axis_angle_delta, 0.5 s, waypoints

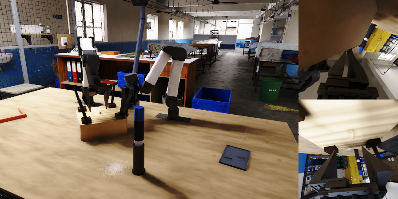R 380 21 881, 37 48 -80, -78 62 1, 74. L 319 118 866, 98 17 -7, -17 98 -10, 11. Camera 1135 604 1220, -88 -37 -30, -39 92 2

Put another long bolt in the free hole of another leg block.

right position: 0.0 0.0 -0.1
left position: -0.4 0.0 0.0; rotation: 0.76 0.62 0.19 0.7
